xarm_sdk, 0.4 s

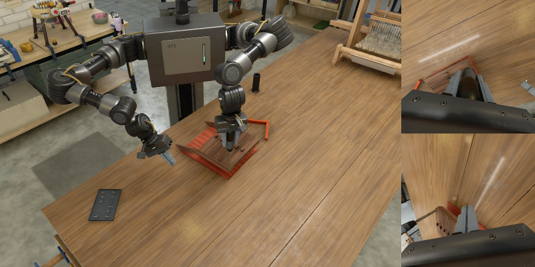R 528 -131 121, 20 51 -84, -26 -80 -54, 2. L 558 97 212, 0 1 -100, 0 -100 -1, 35. Base. Camera 1377 -139 1008, -74 11 -66, 17 98 -3
right.set_servo_cartesian([528.2, -130.6, 120.9, -147.1, -1.5, -18.9])
right.set_gripper_position(12)
left.set_servo_cartesian([557.6, 96.6, 211.9, -179.4, -0.1, 0.1])
left.set_gripper_position(268)
base.move(0.0, 0.0, 0.0)

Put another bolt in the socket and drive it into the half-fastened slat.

right.set_servo_cartesian([508.8, -47.6, 131.8, -145.1, -27.8, 13.1])
right.set_gripper_position(0)
left.set_servo_cartesian([557.5, 97.7, 207.0, -179.7, 0.1, 0.0])
left.set_gripper_position(190)
